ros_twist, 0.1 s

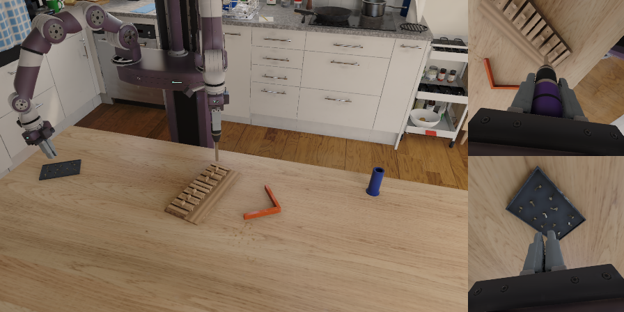R 472 -334 88, -3 21 -98, -99 12 6, 7. L 370 293 249, 0 0 -100, -94 -35 0, 36. Base. Camera 1396 602 876, -79 -19 -58, -23 97 0

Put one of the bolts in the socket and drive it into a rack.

right_twist: {linear: {x: 0.011, y: -0.050, z: -0.101}, angular: {x: 0.17, y: -0.14, z: 0.67}}
right_gripper: {position: 0.009}
left_twist: {linear: {x: 0.000, y: 0.000, z: 0.000}, angular: {x: 0.00, y: 0.00, z: 0.00}}
left_gripper: {position: 0.026}
cmd_vel: {linear: {x: 0.000, y: 0.000}, angular: {z: 0.00}}
